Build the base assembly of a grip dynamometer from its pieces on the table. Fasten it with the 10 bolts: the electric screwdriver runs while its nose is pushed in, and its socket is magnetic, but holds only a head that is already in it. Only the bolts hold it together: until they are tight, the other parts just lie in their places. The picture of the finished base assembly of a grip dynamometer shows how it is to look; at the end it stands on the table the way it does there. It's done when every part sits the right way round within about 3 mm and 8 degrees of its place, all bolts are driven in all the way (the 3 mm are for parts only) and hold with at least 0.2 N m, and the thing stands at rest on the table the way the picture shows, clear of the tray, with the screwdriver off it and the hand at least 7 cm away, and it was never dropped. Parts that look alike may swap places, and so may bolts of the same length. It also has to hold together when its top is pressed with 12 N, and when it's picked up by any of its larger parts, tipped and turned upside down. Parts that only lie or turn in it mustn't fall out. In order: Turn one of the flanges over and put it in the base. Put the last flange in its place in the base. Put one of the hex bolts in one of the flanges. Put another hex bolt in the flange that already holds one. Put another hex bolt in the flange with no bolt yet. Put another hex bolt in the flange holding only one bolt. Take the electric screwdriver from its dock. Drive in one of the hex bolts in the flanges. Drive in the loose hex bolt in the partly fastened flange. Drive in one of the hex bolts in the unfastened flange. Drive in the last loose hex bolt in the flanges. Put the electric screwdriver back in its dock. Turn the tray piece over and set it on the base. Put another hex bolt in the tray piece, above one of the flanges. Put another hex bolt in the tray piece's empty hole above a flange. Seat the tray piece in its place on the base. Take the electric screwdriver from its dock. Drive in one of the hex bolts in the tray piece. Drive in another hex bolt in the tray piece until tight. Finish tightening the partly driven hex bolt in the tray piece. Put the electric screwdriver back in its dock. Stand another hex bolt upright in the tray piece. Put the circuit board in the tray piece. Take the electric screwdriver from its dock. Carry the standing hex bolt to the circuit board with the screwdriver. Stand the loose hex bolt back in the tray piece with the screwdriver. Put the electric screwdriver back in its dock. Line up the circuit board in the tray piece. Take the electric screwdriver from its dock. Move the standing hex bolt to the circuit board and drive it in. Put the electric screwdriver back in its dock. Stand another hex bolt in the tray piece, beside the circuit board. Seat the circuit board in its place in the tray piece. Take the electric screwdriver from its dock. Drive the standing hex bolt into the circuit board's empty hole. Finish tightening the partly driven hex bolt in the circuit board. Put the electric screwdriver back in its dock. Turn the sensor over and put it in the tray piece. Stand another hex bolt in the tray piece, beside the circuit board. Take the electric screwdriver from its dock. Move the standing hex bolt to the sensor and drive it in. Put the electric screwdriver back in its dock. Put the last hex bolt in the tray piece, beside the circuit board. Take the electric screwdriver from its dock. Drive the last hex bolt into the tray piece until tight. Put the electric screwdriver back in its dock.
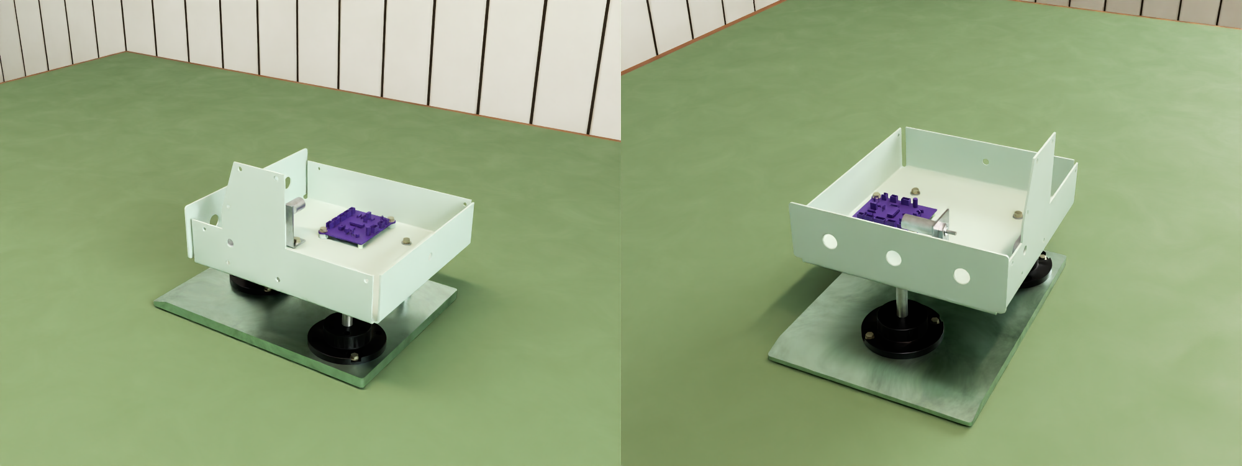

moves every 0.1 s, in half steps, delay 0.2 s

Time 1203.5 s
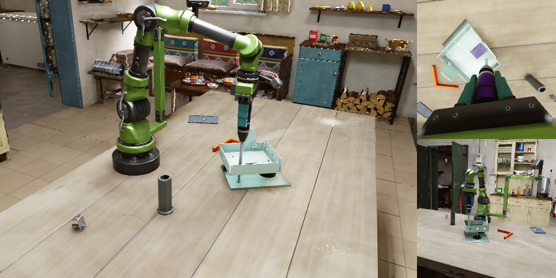C524 R531597492499600500468500405037e458524511

R502498499499472498500
R502498499499458498500
R502498499500448500500
R502498499499444498500
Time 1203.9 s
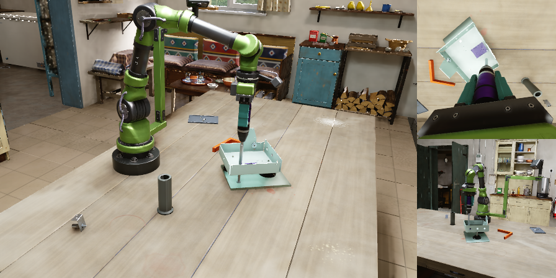C524 R531597492500600500491500400037e458523511

R502498499499444498500
R502498499499450498500
R502500499499458498500
R502500499499474498500
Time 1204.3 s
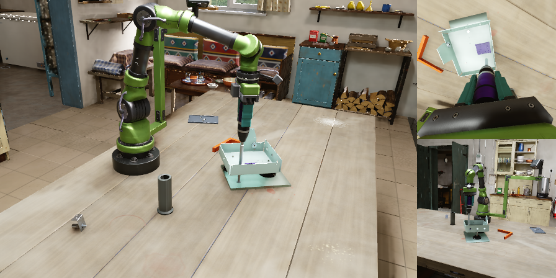C524 R531597492499600500529500404037e458524511

hold
hold
hold
R502498499499500498500
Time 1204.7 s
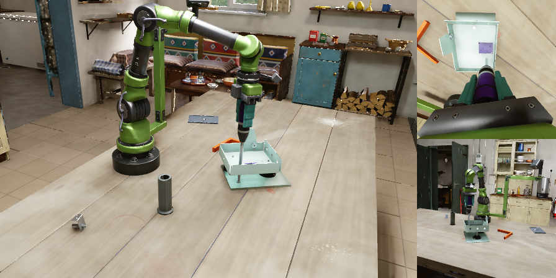C524 R532598492499600500537500407037e458524510

hold
hold
R500498500
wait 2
R502498499499490498500
R502500499499462498500
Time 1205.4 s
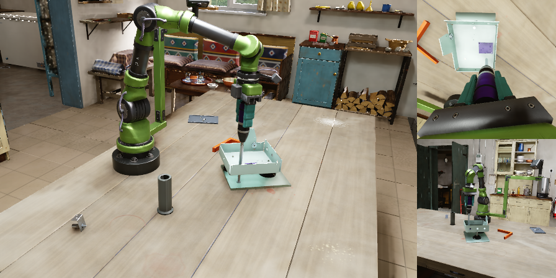C524 R531598492499600500537500407037e458524510

R499500498499434498500
R499500498499422498500
R499500498499422498500
R502500499499422498500
